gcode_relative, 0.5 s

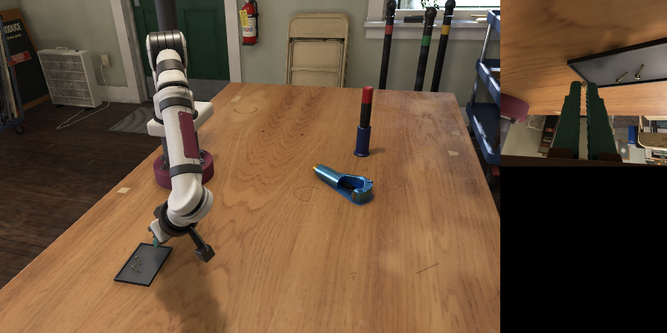R 107 -327 43, -55 36 -75, -49 -87 -6, 6. Camera 508 -885 581, -29 82 -49, 95 30 -5

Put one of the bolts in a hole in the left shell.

G91 G1 X73.3 Y34.5 Z24.8 A0.8 B-15.5 C11.0 S0.3
